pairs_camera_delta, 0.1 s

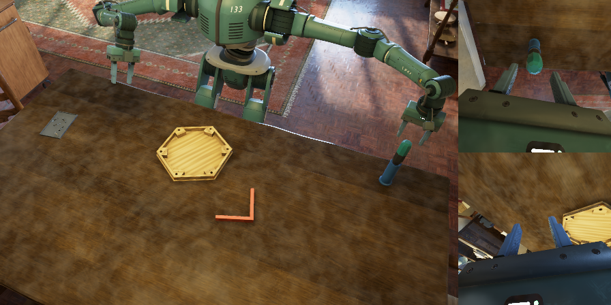R -403 -272 1332, -19 91 37, 75 -11 65, 50. L 598 -51 1169, -1 64 77, -84 -42 34, 60. Base. Camera 1111, 0 -64 -77

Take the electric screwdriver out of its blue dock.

L: position x=+0 y=+5 z=+6
